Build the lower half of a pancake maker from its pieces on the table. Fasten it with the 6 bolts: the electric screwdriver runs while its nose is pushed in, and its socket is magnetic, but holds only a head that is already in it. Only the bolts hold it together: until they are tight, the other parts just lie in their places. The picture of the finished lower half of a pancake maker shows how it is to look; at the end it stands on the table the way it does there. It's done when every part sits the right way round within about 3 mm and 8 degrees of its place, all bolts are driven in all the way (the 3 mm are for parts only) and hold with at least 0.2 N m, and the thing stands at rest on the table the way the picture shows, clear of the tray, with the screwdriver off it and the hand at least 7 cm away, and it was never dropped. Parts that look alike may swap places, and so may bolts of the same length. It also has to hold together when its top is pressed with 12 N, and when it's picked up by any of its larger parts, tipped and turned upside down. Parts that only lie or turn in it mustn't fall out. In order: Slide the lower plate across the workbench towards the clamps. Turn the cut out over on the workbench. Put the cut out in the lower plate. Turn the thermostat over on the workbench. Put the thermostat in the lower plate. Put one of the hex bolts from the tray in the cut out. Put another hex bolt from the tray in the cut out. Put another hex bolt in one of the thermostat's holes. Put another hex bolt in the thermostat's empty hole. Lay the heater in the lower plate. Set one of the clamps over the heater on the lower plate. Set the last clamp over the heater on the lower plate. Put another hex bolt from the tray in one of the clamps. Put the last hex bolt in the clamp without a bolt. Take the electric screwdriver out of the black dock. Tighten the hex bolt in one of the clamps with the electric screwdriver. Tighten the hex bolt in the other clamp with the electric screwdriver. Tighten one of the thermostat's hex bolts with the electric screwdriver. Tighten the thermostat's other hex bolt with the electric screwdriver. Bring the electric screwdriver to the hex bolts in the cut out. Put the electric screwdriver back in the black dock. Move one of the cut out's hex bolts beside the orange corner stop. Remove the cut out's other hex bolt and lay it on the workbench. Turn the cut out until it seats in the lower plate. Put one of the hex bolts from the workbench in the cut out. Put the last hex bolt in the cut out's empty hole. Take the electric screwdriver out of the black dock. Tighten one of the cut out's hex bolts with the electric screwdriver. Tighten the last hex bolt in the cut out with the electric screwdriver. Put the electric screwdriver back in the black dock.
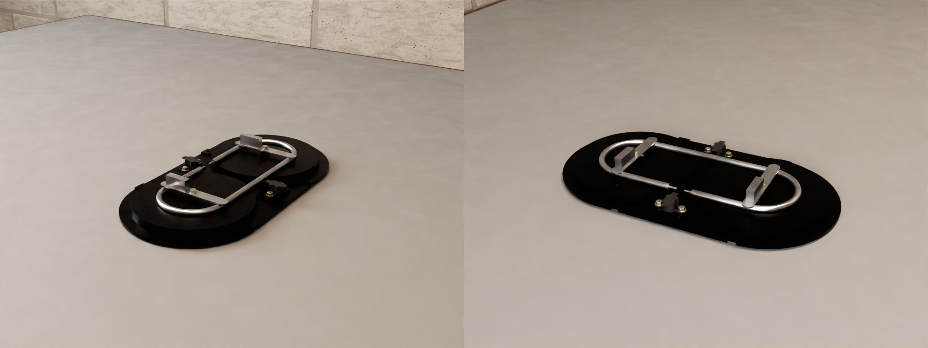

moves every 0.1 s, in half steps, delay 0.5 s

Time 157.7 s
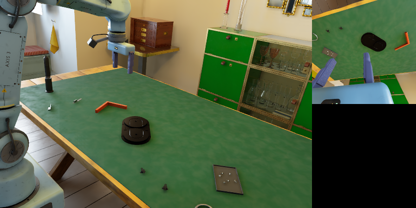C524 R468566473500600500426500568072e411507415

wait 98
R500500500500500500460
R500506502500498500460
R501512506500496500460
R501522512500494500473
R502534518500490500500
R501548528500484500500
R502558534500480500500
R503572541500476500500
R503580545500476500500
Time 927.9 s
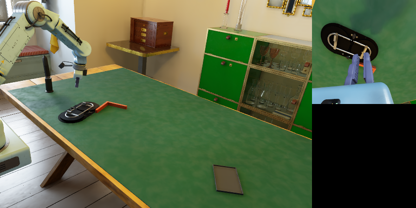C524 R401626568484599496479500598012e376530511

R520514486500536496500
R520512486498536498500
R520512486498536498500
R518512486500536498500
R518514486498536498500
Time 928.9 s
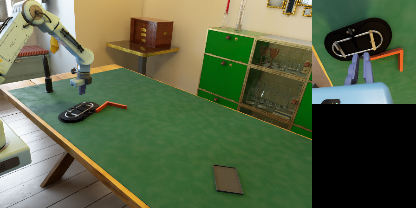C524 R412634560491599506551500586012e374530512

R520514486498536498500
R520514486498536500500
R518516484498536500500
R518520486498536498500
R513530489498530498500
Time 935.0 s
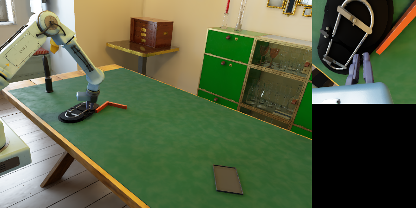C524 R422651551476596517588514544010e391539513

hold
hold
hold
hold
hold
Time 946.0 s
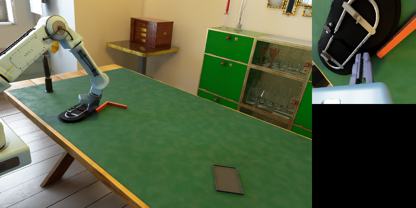C524 R422653551468593519584519551005e397542511

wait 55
R500494500
R502486500
R506476499502502500500
R514468498506506499500
R531468491512514497500
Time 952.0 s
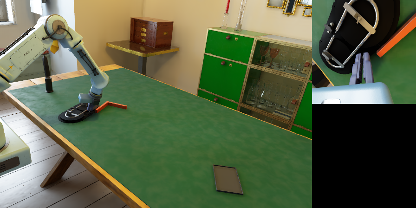C524 R423652551468593519584519551005e397541511

R548478487516520498500
R562488487518526498500
R566494487521528496500
R566494487521528494500
R564494485521528494500
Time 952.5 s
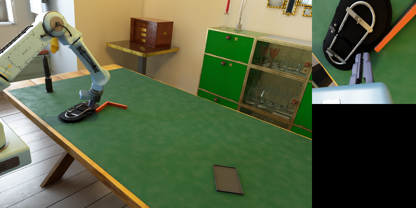C524 R426645550470592525587515547005e398536507

R558498488523526495500
R551506490527522497500
R535516492528514499500
R519526494530508501500
R506528499532504504500
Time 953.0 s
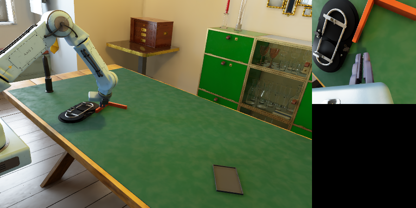C524 R442643547481587546596506527005e407535499

R500530500530502503500
R500528500528500503500
R500526502526500503500
R500522500522500502500
R498512500514500502500
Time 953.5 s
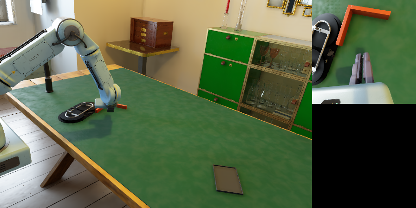C524 R452647545490572569599501513005e420539488

R500504500506500501500
R500502500
hold
hold
hold
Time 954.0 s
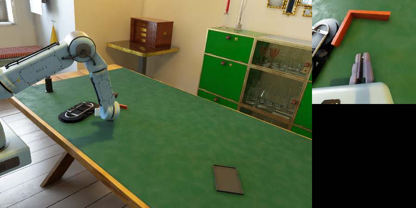C524 R452654545489552584599500512005e434552480

hold
R500502500
R500504500
R500506500
R500506500
R500504500
R500500500
hold
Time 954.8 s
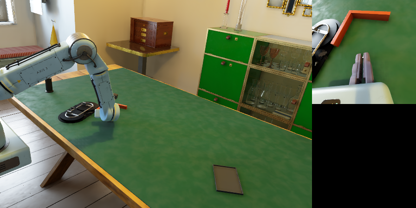C524 R452655545489552585599500513005e434553480

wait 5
R500500500500500500514
R500500500500500500505
hold
hold
hold
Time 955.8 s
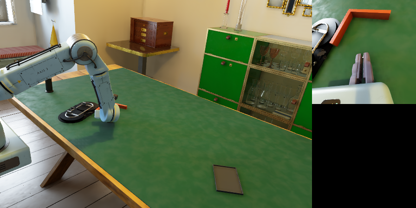C524 R452655545489552585599500513005e435553480

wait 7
R502496500
R502492500
R502486500
R500478500
R500470500
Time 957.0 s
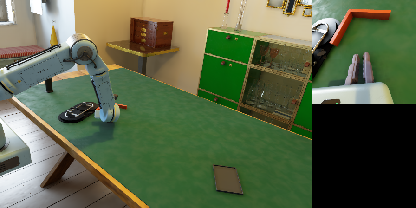C524 R452655545489552585599500513011e435553480

R500466500
R500468500
R498476500
R500486500
hold
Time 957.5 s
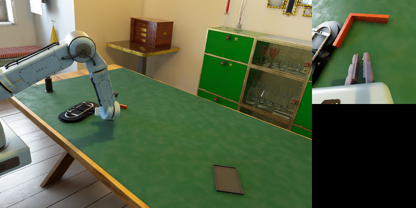C524 R452651545489552585599500513011e433551480

hold
hold
hold
hold
hold
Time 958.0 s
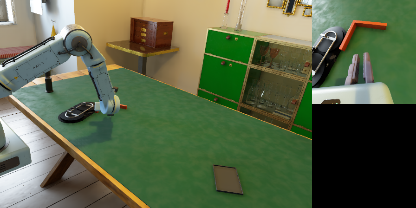C524 R452645545489552585599500513011e430545479

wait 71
B500504500
B500512500
B500522500
R498500502 B500532500
B500540501
B500547501
B500553500
B500558500
B500561501
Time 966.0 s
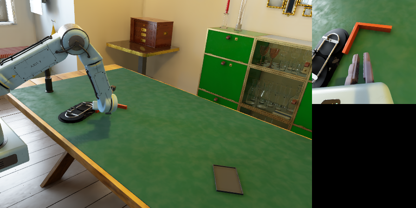C524 R446645551489552585599500513011e424545485

B500563501
B500565501
B500566501
B500564500
B500562500
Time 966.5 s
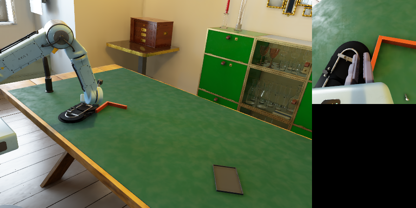C524 R426645569489552585599500513011e407545500

B500556501
B500550501
B500544500
B500536500
B500528500
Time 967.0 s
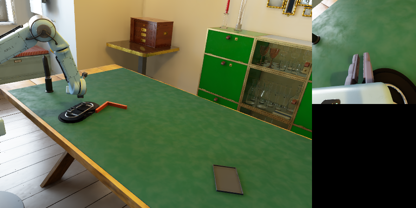C524 R400645593489552585599500513011e381545525

B500520500
B500510500
hold
hold
hold
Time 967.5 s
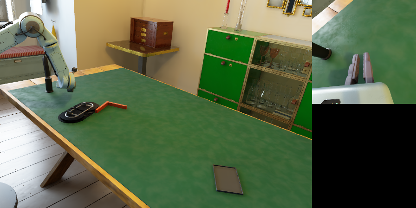C524 R380645611489552585599500513011e359545545

hold
hold
hold
hold
hold
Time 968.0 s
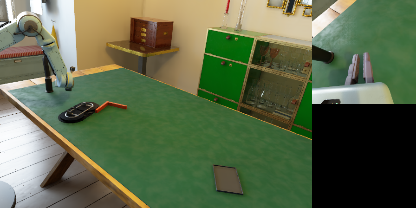C524 R378645613489552585599500513011e357545546

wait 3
R502500498
R505500492498504500500
R510500483494508499500
R513500475492512499500
R520500464488516501500
R527500455484522500500
R530498447482526502500
R533500441482528502500
R535500440482528502500
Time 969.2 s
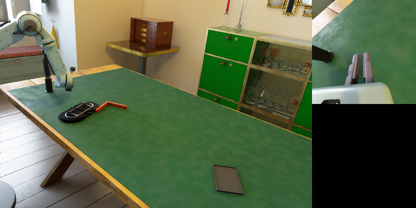C524 R380645610492555583600500509011e356543546

R535500442481528504500
R535498440481530506500
R535498440481530508500
R535500440481530508500
R535500440483528508500
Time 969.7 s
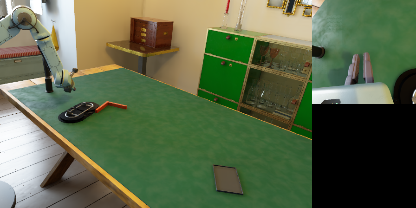C524 R388645596510567574599501486011e351536544

R535500442483528510500
R535500440483530510500
R535500442485528510500
R535500442485528512500
R537502438484530514500
